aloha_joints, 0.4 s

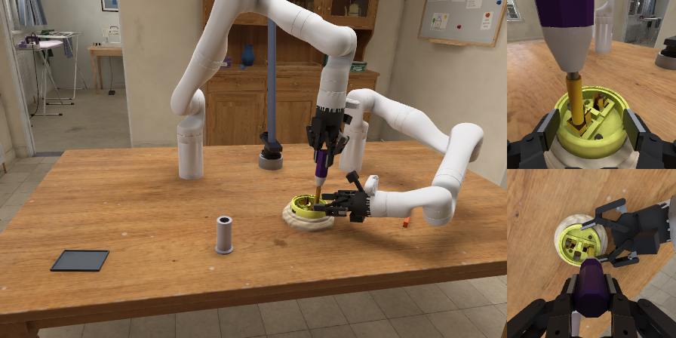R joints 35 36 -11 73 7 72 73, 461 28 218, -1 -1 -100, 87 50 -1, 32. L joints -22 97 -72 68 11 78 107, 455 45 69, -62 -74 -24, -77 64 0, 76. Camera 1357 -371 578, -90 20 -39, 20 98 4
[-0.381, 1.692, -1.257, 1.193, 0.196, 1.367, 1.871, 0.90, 0.619, 0.630, -0.198, 1.279, 0.123, 1.256, 1.275, 0.38]

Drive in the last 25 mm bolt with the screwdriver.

[-0.381, 1.697, -1.250, 1.194, 0.204, 1.357, 1.873, 0.89, 0.617, 0.635, -0.195, 1.310, 0.128, 1.217, 1.272, 0.26]
